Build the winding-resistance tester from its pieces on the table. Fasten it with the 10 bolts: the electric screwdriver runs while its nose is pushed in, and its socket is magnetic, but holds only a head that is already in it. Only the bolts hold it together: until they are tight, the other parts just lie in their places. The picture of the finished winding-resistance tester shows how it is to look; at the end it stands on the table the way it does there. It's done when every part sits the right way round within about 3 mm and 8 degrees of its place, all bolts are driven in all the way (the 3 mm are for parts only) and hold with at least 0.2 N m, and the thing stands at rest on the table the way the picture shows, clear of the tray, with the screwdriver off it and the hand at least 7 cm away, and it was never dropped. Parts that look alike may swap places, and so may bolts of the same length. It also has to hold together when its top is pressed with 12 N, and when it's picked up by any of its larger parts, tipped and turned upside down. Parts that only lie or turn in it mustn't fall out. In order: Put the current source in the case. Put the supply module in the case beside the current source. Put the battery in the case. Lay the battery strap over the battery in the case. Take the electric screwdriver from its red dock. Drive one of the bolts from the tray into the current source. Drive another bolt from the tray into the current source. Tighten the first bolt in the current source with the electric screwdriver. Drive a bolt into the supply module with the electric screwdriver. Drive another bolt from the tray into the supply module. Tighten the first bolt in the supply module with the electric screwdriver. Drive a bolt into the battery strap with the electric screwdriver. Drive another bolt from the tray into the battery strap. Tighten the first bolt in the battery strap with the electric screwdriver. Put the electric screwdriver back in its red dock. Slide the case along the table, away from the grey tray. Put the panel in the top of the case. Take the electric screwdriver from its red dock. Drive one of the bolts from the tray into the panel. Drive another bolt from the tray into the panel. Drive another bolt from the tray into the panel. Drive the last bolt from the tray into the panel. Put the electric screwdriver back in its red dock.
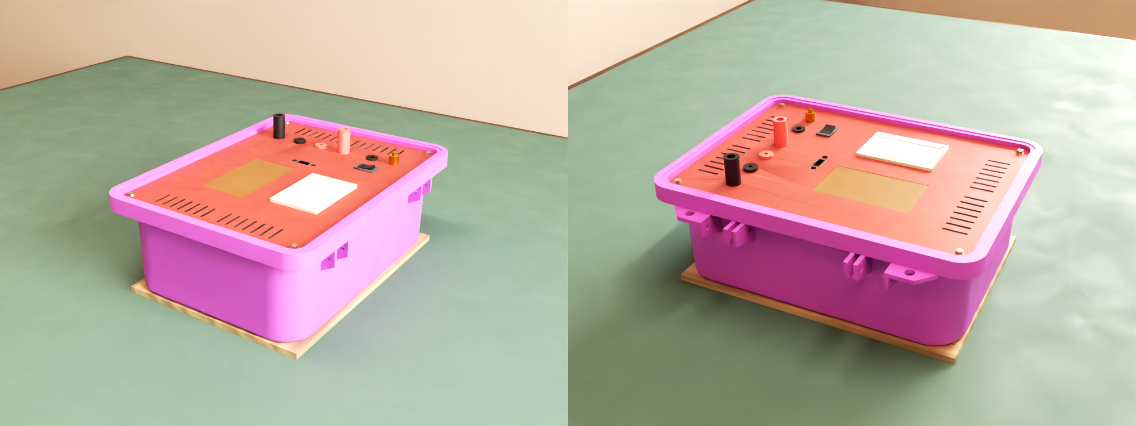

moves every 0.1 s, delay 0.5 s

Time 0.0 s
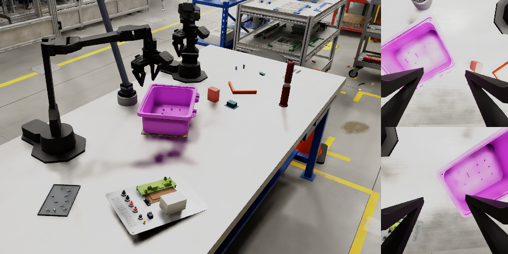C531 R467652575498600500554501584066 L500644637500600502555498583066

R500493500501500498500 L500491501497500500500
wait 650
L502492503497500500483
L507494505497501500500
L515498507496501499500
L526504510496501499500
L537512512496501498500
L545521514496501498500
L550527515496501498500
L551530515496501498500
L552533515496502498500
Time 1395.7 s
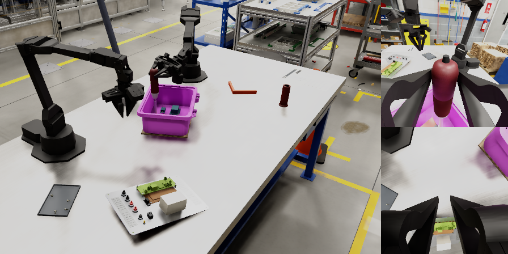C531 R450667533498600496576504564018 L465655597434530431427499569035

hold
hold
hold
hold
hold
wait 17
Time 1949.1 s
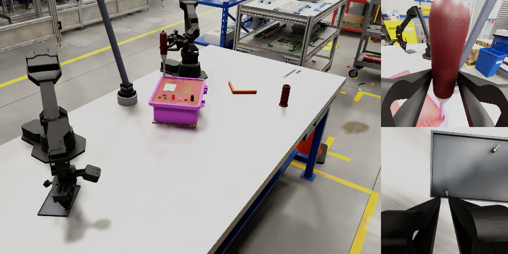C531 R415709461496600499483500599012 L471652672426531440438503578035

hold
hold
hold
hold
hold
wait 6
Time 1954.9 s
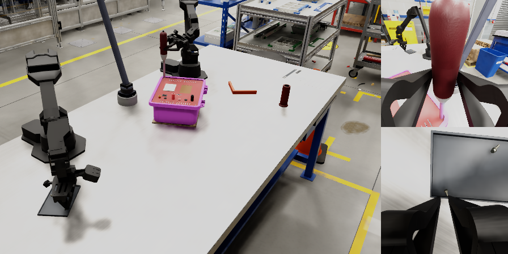C531 R415709461496600499483500599012 L471652672426531440438503578035

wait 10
L500496501
hold
L501496501
hold
L502496502
hold
hold
L501495501
hold
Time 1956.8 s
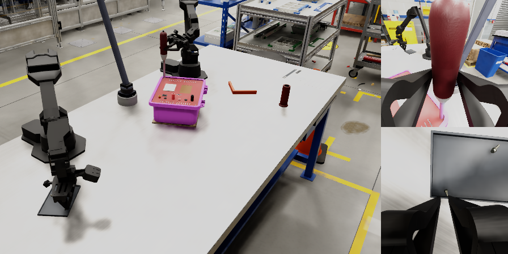C531 R415709461496600499483500599012 L471652672426531440438503578035

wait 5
L500495500
L499495500
hold
hold
L498495500
hold
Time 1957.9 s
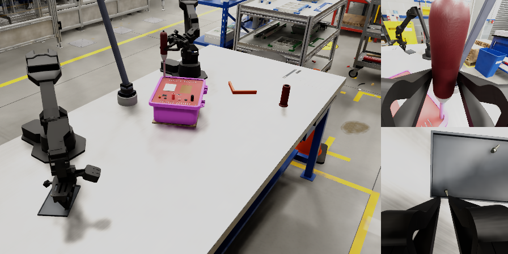C531 R415709461496600499483500599012 L471652672426530440438503579035

hold
hold
hold
hold
L498495500
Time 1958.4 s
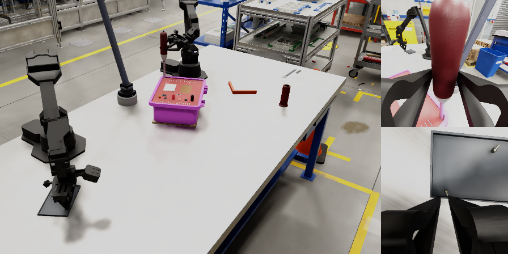C531 R415709461496600499483500599012 L471652672426531440438503578035

L499496499
hold
hold
hold
hold
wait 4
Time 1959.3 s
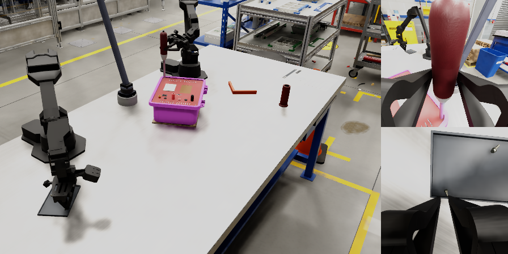C531 R415709461496600499483500599012 L471652672426531440438503578035

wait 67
L499497499
hold
L498498499
hold
hold
hold
hold
hold
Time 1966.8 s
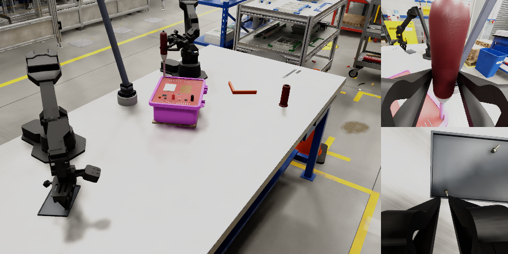C531 R415709461496600499483500599012 L471652672426530440438503578035

hold
hold
hold
L499497500
L499497501
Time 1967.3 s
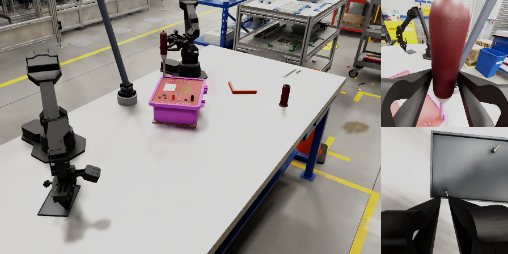C531 R415709461496600499483500599012 L471652672426530440438503578035

L499496501
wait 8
L501497500
L502499500
hold
hold
L502499499
hold
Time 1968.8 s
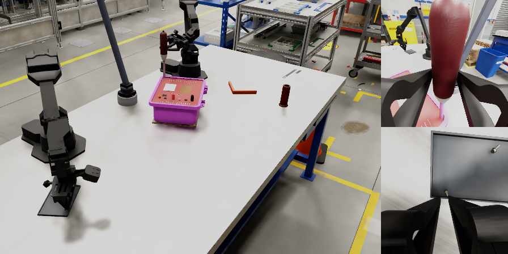C531 R415709461496600499483500599012 L471652672426530440438503578035

hold
L502499499
hold
hold
hold
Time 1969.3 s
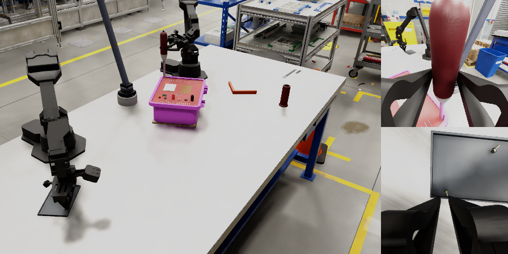C531 R415709461496600499483500599012 L471652672426530440438503579035

L502500499
L503500500
hold
hold
hold
L502500499
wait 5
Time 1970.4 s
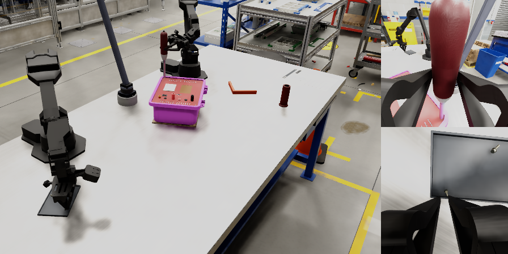C531 R415709461496600499483500599012 L471652673425530440438503579035

L501500500
L500501501
hold
hold
hold
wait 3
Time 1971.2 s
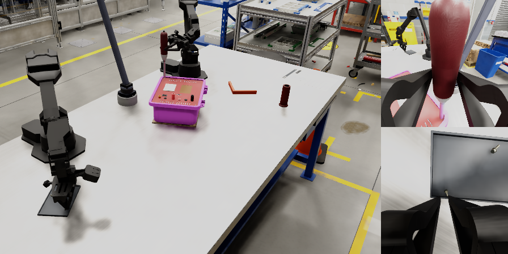C531 R415709461496600499483500599012 L471652673426529440438503578035

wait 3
L499500500
L498501500
hold
hold
L498500500
hold
hold
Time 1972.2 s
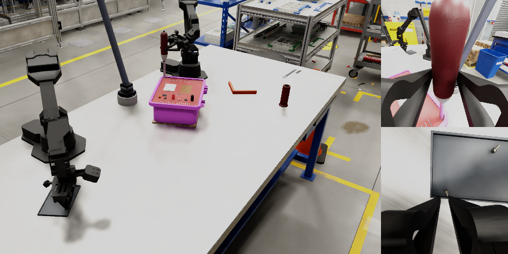C531 R415709461496600499483500599012 L472652673426529440438503578035

hold
hold
hold
hold
L499498499
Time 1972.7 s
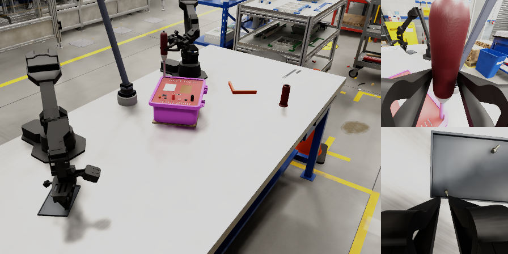C531 R415709461496600499483500599012 L471652672426530440437503578035

hold
hold
hold
hold
hold
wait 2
